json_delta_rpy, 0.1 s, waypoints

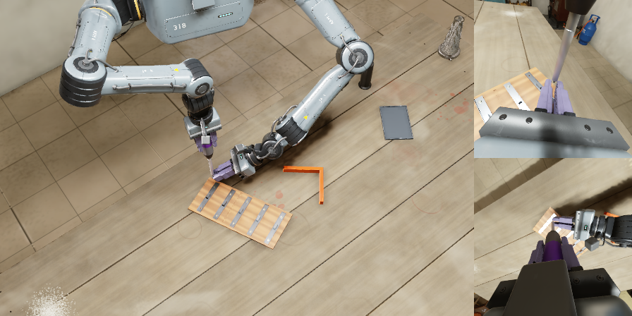R 318 -84 250, -1 0 -100, -9 100 0, 34. L 320 -69 77, -8 -88 -46, -100 9 0, 10. Base. Camera 1318 -188 1563, -57 11 -81, 28 96 -7

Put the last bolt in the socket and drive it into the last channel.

{"right": {"position": {"x": 0.1, "y": 0.1, "z": 0.4}, "rotation": {"roll": 0.0, "pitch": 0.0, "yaw": -0.3}, "grip": 0.00}, "left": {"position": {"x": 0.0, "y": 0.7, "z": -0.4}, "rotation": {"roll": 0.1, "pitch": 0.1, "yaw": 0.0}}}
